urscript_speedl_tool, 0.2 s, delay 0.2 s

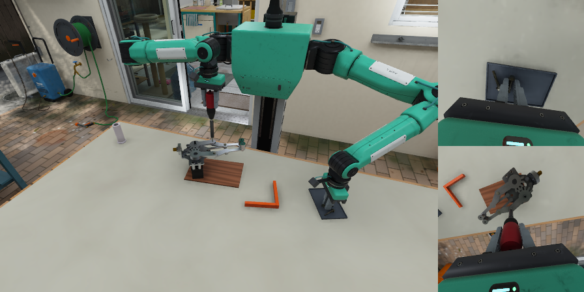R -45 434 846, 0 100 0, -93 0 37, 37. L 397 734 573, 0 100 0, -1 0 100, 12. Base. Camera 1510, -2 61 79, 100 3 0

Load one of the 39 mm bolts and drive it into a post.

speedl(in_tool([0.000, 0.000, 0.000, 0.00, 0.00, 0.00]), a=5) # right
rq_move(255) # right
speedl(in_tool([-0.002, 0.000, 0.000, 0.00, 0.00, 0.00]), a=5) # left
rq_move(255) # left
set_base([0.000, 0.000, 0.00])
